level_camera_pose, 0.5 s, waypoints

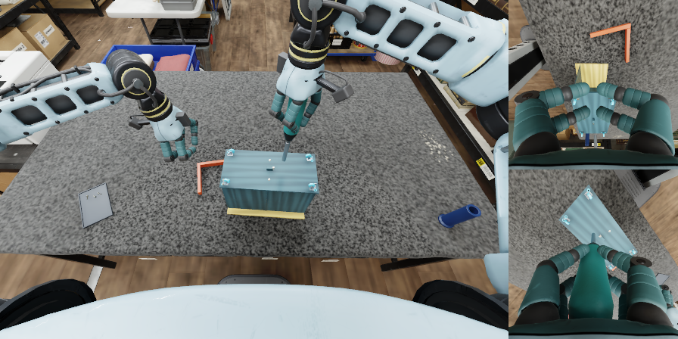R 82 317 322, 0 100 0, -71 0 -70, 9, tips 21 -12 129, 19 13 129, -19 8 128, -19 -9 128. L -170 432 327, 21 98 -1, 7 0 100, 7, tips 19 12 109, 19 -12 109, -19 -11 110, -19 12 109. Base. Head 0 58. Camera 1454, 0 85 53, 100 0 0
R521579330500600500429500430009t500500500i500500500m500500500r500500500 L457608332521598499507500600007t500500500i500500500m500500500r500500500 B500500500 E500500

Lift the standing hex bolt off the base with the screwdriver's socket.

R516583331501600501429501430000t498522488i500466478m500472479r500530479 Lt500499500i500501501m500501500
